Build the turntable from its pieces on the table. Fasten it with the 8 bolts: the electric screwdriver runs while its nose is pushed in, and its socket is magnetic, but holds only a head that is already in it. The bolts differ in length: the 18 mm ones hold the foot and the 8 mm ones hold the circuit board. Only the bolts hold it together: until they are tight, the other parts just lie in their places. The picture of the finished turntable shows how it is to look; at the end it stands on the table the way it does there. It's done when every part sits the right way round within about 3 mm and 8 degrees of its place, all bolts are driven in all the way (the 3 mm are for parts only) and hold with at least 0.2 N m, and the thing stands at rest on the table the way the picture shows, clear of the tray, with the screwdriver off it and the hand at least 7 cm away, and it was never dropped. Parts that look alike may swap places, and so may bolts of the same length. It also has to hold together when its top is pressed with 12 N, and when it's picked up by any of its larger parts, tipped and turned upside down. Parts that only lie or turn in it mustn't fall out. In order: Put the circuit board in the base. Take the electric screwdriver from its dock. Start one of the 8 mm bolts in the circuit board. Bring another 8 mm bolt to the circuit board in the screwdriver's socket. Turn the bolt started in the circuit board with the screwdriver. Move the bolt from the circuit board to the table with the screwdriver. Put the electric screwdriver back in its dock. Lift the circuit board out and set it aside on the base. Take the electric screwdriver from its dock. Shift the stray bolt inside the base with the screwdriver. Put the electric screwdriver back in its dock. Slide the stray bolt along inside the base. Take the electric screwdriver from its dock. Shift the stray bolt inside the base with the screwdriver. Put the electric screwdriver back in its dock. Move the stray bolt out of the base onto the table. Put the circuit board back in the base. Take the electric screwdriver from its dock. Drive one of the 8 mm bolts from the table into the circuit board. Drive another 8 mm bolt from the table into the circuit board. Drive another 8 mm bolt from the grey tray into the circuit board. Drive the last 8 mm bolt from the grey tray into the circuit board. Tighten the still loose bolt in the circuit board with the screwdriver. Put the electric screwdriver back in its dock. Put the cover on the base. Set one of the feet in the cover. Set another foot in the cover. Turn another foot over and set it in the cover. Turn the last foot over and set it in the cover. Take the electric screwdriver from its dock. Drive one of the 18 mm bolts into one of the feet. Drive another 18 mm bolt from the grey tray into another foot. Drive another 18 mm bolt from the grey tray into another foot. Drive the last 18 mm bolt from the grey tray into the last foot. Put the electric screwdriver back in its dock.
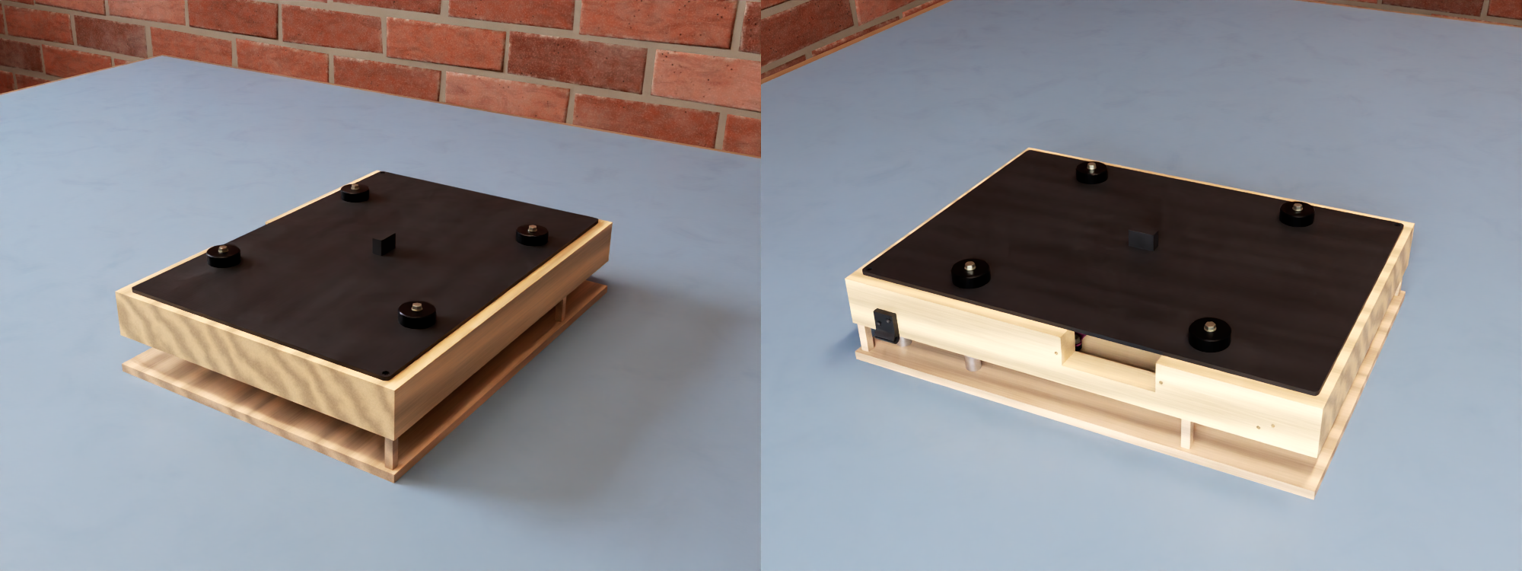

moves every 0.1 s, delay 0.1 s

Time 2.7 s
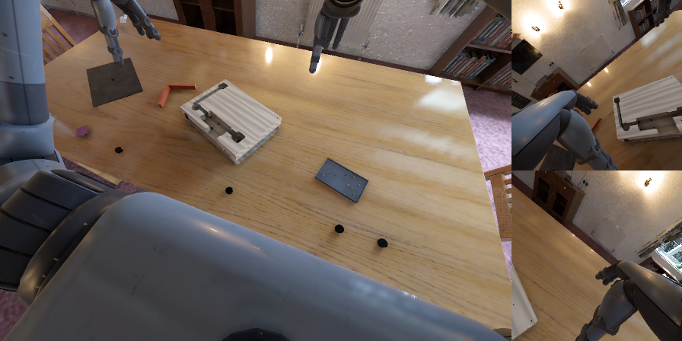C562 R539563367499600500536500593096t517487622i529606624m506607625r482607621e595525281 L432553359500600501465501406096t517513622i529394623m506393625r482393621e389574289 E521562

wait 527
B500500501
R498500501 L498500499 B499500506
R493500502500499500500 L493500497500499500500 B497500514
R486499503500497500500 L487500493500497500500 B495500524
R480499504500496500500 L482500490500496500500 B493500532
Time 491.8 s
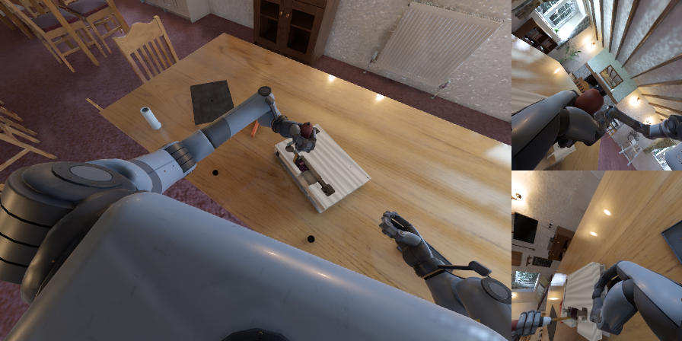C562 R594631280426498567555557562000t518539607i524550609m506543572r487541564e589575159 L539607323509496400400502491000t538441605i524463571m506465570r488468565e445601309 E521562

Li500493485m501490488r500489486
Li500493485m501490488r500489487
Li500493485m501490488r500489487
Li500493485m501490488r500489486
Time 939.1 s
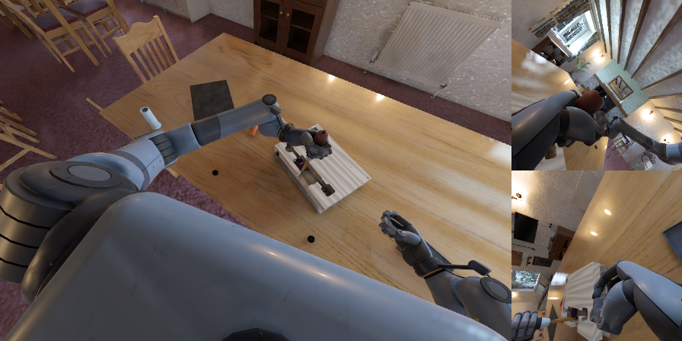C562 R594631281426498567554557562000t518539607i524550609m506543572r487541564e588575159 L548603313520498402402499480000t538441605i524463570m506464569r488467563e438592316 E521562

L508501492504516509500i498493487m503489492r502489489
L508500492505515509500i498493487m503489491r502489489e526483515
L507500493505513508500i498493487m503489491r502489489
L504500495504509506500i498493487m503489491r502489489
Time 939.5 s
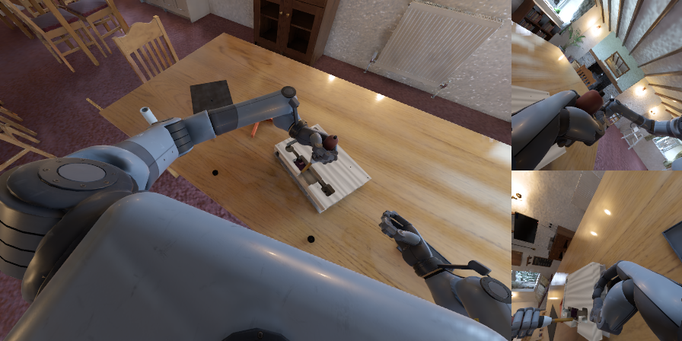C562 R594631281426498567554557562000t518539607i524550609m506543572r487541564e588575159 L550604310499502400401488501000t538441605i524463570m506464569r488467563e447588320 E521562

L502500497503506504500i498492487m503489492r502489489
Li498492487m503488492r502489489
Li498493487m503489492r502489489
L500499499i498493487m503489491r502489489
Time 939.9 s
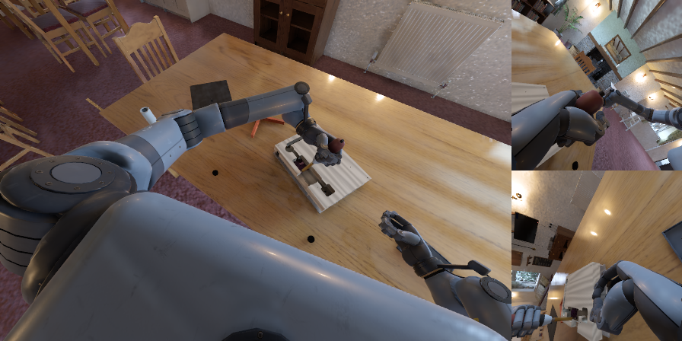C562 R594631281426498567554557562000t518539607i524550609m506543572r487541564e588575159 L551605308488505401402481510000t538441605i524463570m506464569r488467563e452585323 E521562

Li498493487m503489491r502489489
Li498493487m503489491r502489489
Li498492487m503489492r502489489
Li498492487m503489492r502489489
Li498493487m503489492r502489489
Li498493487m503489491r502489489
Li498493487m503489491r502489489
Li498493487m503489491r502489489
Li498492487m503489492r502489489
Li498492487m503489492r502489489
Li498493487m503489492r502489489
Li498493487m503489491r502489489
Li498493487m503489491r502489489
Li498493487m503489491r502489489
Li498492487m503489492r502489489
Li498492487m503488492r502489489
Li498493487m503489492r502489489
Li498493487m503489491r502489489
Li498493487m503489491r502489489
Li498493487m503489491r502489489
Li498492487m503489492r502489489
Li498492487m503489492r502489489
Li498493487m503489492r502489489
Li498493487m503489491r502489489
Li498493487m503489491r502489489
Li498493487m503489491r502489489
Li498492487m503489492r502489489
Li498492487m503489492r502489489
Li498493487m503489492r502489489
Li498493487m503489491r502489489
Li498493487m503489491r502489489
Li498493487m503489491r502489489
Li498492487m503489492r502489489
Li498492487m503489492r502489489
Li498493487m503489492r502489489
Li498493487m503489491r502489489
Li498493487m503489491r502489489
Li498493487m503489491r502489489
Li498492487m503489492r502489489
Li498492487m503489492r502489489
Li498493487m503489492r502489489
Li498493487m503489491r502489489
Li498493487m503489491r502489489
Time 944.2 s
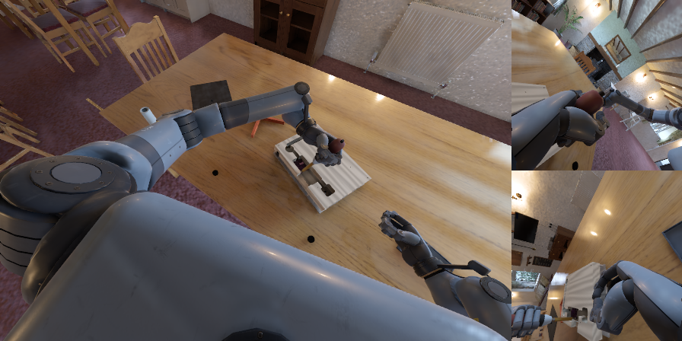C562 R594631281426498567554557562000t518539607i524550609m506543572r487541564e588575159 L551604308489505401402481510000t538441605i524463570m506464569r488467563e452585323 E521562

Li498493487m503489491r502489489
Li498492487m503489492r502489489
Li498492487m503489492r502489489
Li498493487m503489492r502489489
Li498493487m503489491r502489489
Li498493487m503489491r502489489
Li498493487m503489491r502489489
Li498492487m503489492r502489489
Li498492487m503489492r502489489
Li498493487m503489492r502489489
Li498493487m503489491r502489489
Li498493487m503489491r502489489
Li498492487m503489491r502489489
Li498492487m503489492r502489489
Li498493487m503489492r502489489
Li498493487m503489492r502489489
Li498493487m503489491r502489489
Li498493487m503489491r502489489
Li498492487m503489491r502489489
Li498492487m503489491r502489489
Li498493487m503489492r502489489
Li498493487m503489492r502489489
Li498493487m503489492r502489489
Li498492487m503489491r502489489
Li498492487m503489491r502489489
Li498493487m503489491r502489489
Li498493487m503489492r502489489
Li498493487m503489492r502489489
Li498492487m503489492r502489489
Li498492487m503489491r502489489
Li498493487m503489491r502489489
Li498493487m503489491r502489489
Li498493487m503489491r502489489
Li498492487m503489492r502489489
Li498492487m503489492r502489489
Li498493487m503489492r502489489
Li498493487m503489491r502489489
Li498493487m503489491r502489489
Li498492487m503489491r502489489
Li498492487m503489492r502489489
Li498493487m503489492r502489489
Li498493487m503489492r502489489
Li498493487m503489491r502489489
Li498492487m503489491r502489489
Li498492487m503489491r502489489
Li498493487m503489491r502489489
Li498493487m503489492r502489489
Li498493487m503489492r502489489
Li498492487m503489492r502489489
Li498492487m503489491r502489489
Li498493487m503489491r502489489
Li498493487m503489491r502489489
Li498493487m503489491r502489489
Li498492487m503489492r502489489
Li498492487m503489492r502489489
Li498493487m503489492r502489489
Li498493487m503489491r502489489
Li498493487m503489491r502489489
Li498492487m503489491r502489489
Li498492487m503489491r502489489
Li498493487m503489492r502489489
Li498493487m503489492r502489489
Li498493487m503489492r502489489
Li498492487m503489491r502489489
Li498492487m503489491r502489489
Li498493487m503489491r502489489
Li498493487m503489491r502489489
Li498493487m503489492r502489489
Li498492487m503489492r502489489
Li498492487m503489492r502489489
Li498493487m503489491r502489489
Li498493487m503489491r502489489
Li498493487m503489491r502489489
Li498492487m503489491r502489489
Li498492487m503489492r502489489
Li498492487m503489492r502489489
Li498493487m503489492r502489489
Li498493487m503489491r502489489
Li498493487m503489491r502489489
Li498492487m503489491r502489489
L499501500i498492487m503489491r502489489
L499503501i498493487m503489492r502489489
L499504501501500499500i498493487m503489492r502489489
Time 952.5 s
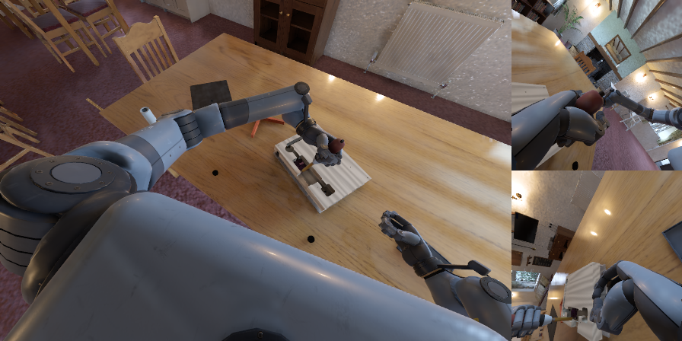C562 R594631281426498567554557562000t518539607i524550609m506543572r487541564e588575159 L551605308489505401402481510000t538441605i524463570m506464569r488467563e452585323 E521562

L499505500i498493487m503489492r502489489
L499505500i498492487m503489491r502489489
L499504500i498492487m503489491r502489489
L499503500i498493487m503489491r502489489
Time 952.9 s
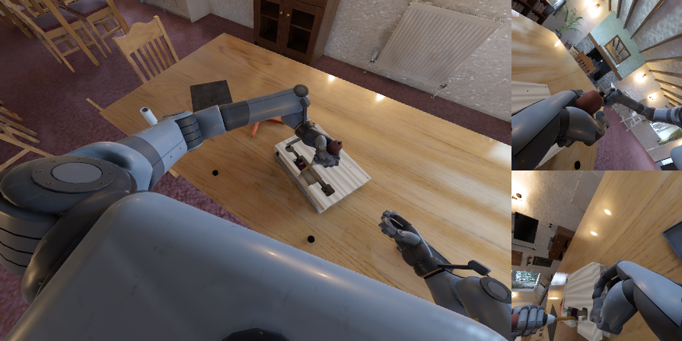C562 R594631281426498567554557562000t518539607i524550609m506543572r487541564e588575159 L551607308489506401402482510000t538441605i524463570m506464569r488467563e453586322 E521562

L499503500i498493487m503489491r502489489
L499502500i498493487m503489491r502489489
L499500500i498492487m503489492r502489489
L498500501i498492487m503488492r502489489
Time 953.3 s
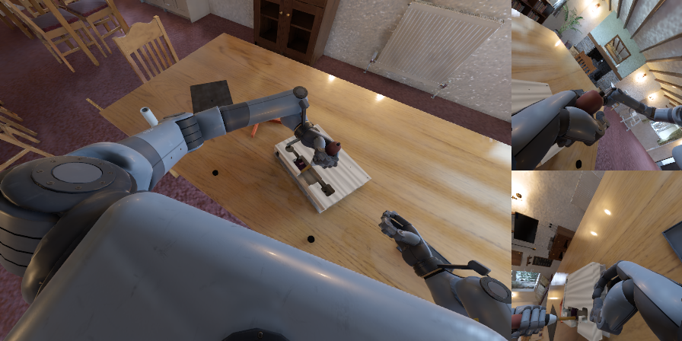C562 R594631281426498567554557562000t518539607i524550609m506543572r487541564e588575159 L551608309489506401402482510000t538441605i524463570m506464569r488467563e453586322 E521562

L498500501501500500500i498492487m503488492r502489489
Li498493487m503489491r502489489
L498499501i498493487m503489491r502489489
L493498504498500496500i498493487m503489491r502489489
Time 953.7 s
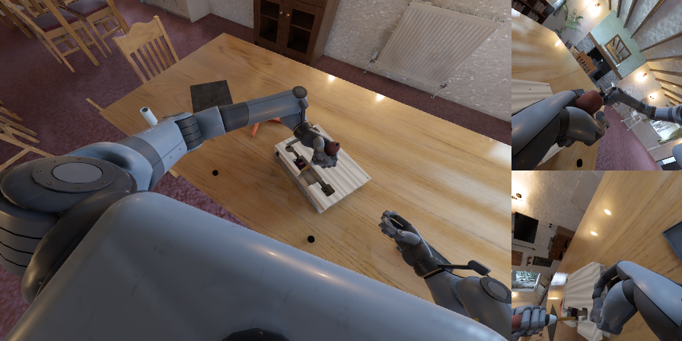C562 R594631281426498567554557562000t518539607i524550609m506543572r487541564e588575159 L550609309488506401402482510000t538441605i524463570m506464569r488467563e452586322 E521562

L487497507496500492500i498492487m503489491r502489489
L484497508495500490500i498492487m503489491r502489489
L485498508494500490500i498492487m503489491r502489489
L488499507495500492500i498492487m503489492r502489489
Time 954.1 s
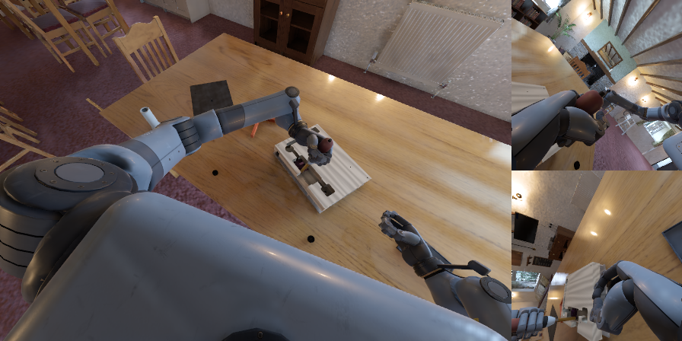C562 R594631281426498567554557562000t518539607i524550609m506543572r487541564e588575159 L545607312489501401401495511000t538441605i524463570m506464569r488467563e450590319 E521562

L490500505496500494500i498493487m503489492r502489489
L494500503i498492487m503489491r502489489e500501500
Li498492487m503489491r502489489
L500501500499500500500i498492487m503489491r502489489
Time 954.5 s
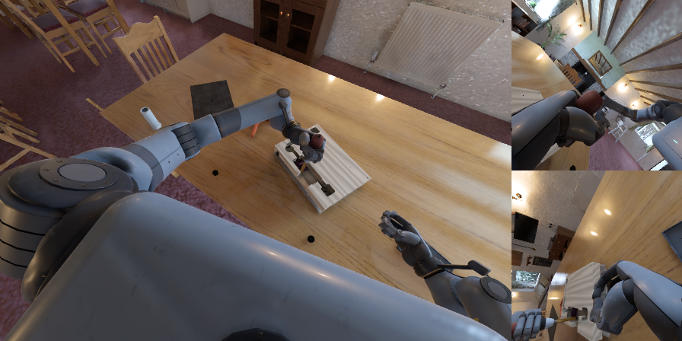C562 R594631281426498567554557562000t518539607i524550609m506543572r487541564e588575159 L541607314489497401401504511000t538441605i524463570m506464569r488467563e450591319 E521562

Li498492487m503489491r502489489
Li498493487m503489492r502489489
Li498493487m503488492r502489489
Li498492487m503488492r502489489
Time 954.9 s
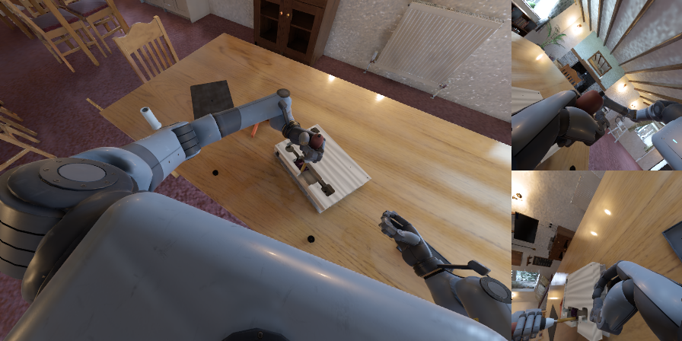C562 R594631281426498567554557562000t518539607i524550609m506543572r487541564e588575159 L541607314489497401401504511000t538441605i524463570m506464569r488467563e450591319 E521562

Li498492487m503489491r502489489
Li498493487m503489491r502489489
Li498493487m503489491r502489489
L501500500500497501500i498492487m503489491r502489489
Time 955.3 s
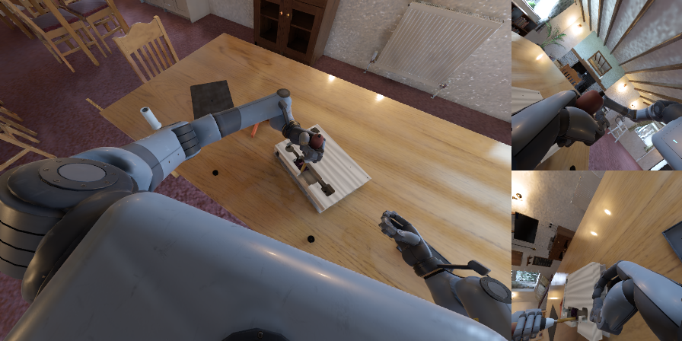C562 R594631281426498567554557562000t518539607i524550609m506543572r487541564e588575159 L541607314489497401401504511000t538441605i524463570m506464569r488467563e450591319 E521562

L504500501500490500500i498492487m503489491r502489489
L507499501500484500500i498492487m503489491r502489489
L507499500500481500500i498493487m503489491r502489489e472506492
L507499501500481500500i498493487m503489492r502489489
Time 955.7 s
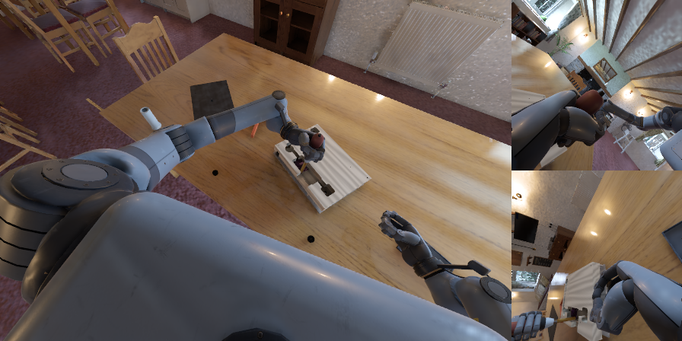C562 R594631281425498567554557562000t518539607i524550609m506543572r487541564e588575159 L544607314506497400400504494000t538441605i524463570m506464569r488467563e441593316 E521562

L507499501500481500500i498492487m503488492r502489489
L507499501501481500500i498492487m503488492r502489489
L507500501501481500500i498493487m503489491r502489490
L507500502501480499500i498493487m503489491r502489489
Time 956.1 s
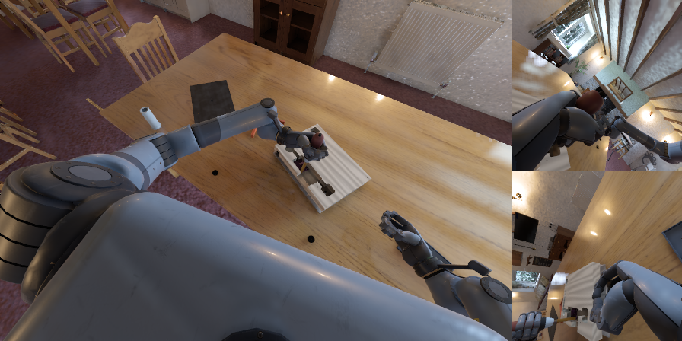C562 R594631281426498567554557562000t518539607i524550609m506543572r487541564e588575159 L548606314533496406406503467000t538441605i524463570m506464569r488467563e430596310 E521562

L506500502501480500500i498493487m503489491r502489489e480503487
L506500502501481500500i498493487m503489491r502489490
L507500503501482500500i498492487m503489491r502489489
L506500504500482500500i498493487m503489491r502489489
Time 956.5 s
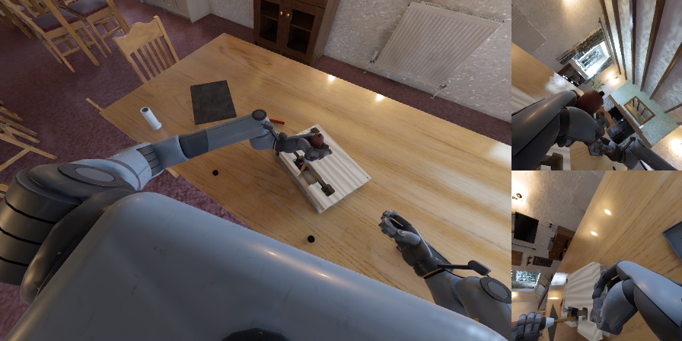C562 R594631281425498567554557562000t518539607i524550609m506543572r487541564e588575159 L551607316559497420420504441000t538441605i524463570m506464569r488467563e422597304 E521562

L506500504500481500500i498493487m503489491r502489489e489502491
L505500504501481500500i498493487m503489491r502489490
L505500504501481500500i498492487m503489491r502489490
L505500504500481500500i498492487m503489491r502489489
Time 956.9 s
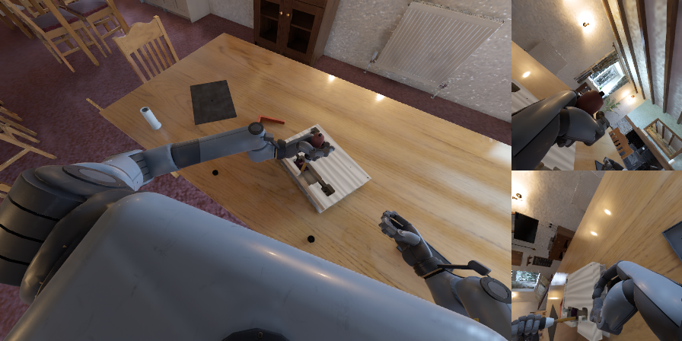C562 R594631281426498567554557562000t518539607i524550609m506543572r487541564e588575159 L554606318580497439440504420000t538441605i524463570m506464569r488467563e418598301 E521562

L504500505500482500500i498493487m503489491r502489489
L504500505501482500500i498493487m503489491r502489489
L504500506500481500500i498492487m503489492r502489489e503507492
L503500507500481500500i498492487m503488492r502489489
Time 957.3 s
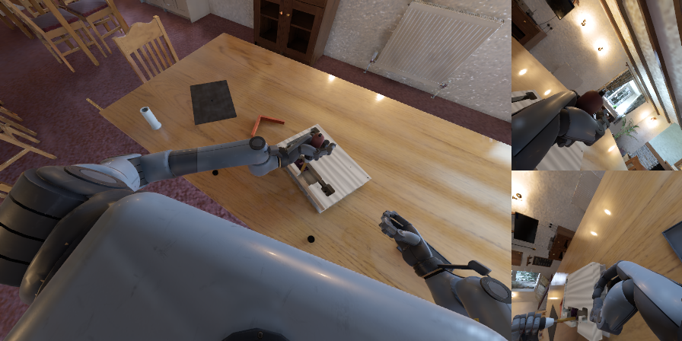C562 R594631281426498567554557562000t518539607i524550609m506543572r487541564e588575159 L557606321593497464464504407000t538441605i524463570m506464569r488467563e418600298 E521562

L503500507500481500500i498492487m503488492r502489489
L502500507500481500500i498493487m503489491r502489489
L501500508501482500500i498493487m503489491r502489489
L501500508501482500500i498493487m503489491r502489489
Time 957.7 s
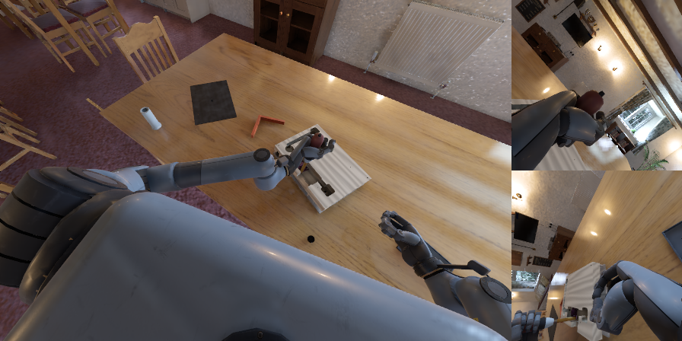C562 R594631281426498567554557562000t518539607i524550609m506543572r487541564e588575159 L558607325600496492492504400000t538441605i524463570m506464569r488467563e422607291 E521562

L501499508500481500500i498493487m503489491r502489490
L500499507500481500500i498493487m503489491r502489490
L500500507501482500500i498493487m503489491r502489490
L500500507501481500500i498493487m503489491r502489490
